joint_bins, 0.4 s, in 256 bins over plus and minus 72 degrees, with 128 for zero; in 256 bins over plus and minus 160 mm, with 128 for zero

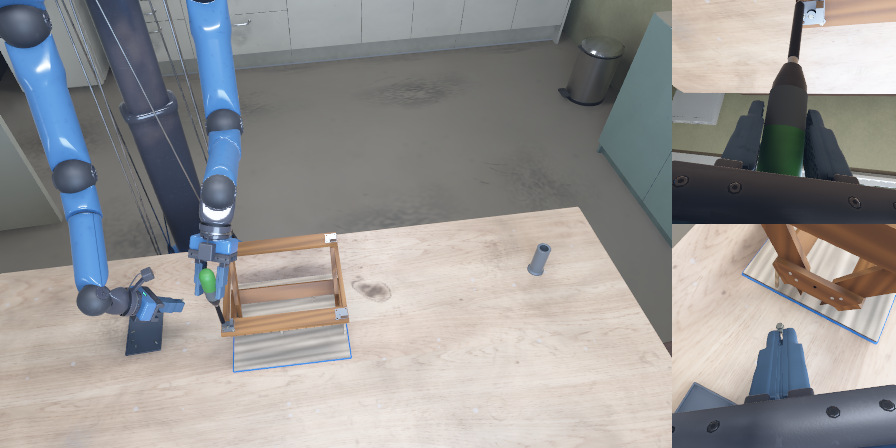R joints 10 26 47 44 -88 53, 548 -139 905, -6 71 -71, 95 26 18, 2. L joints -20 31 77 14 -69 -21, 692 -57 1097, 50 -42 -76, 64 77 0, 38. Torso joints 832. Base. Camera 1428 -93 2051, -60 29 -74, 46 89 -3

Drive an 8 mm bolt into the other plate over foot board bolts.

128 130 122 150 128 152 0 128 128 128 128 128 128 77 128 128 128 128
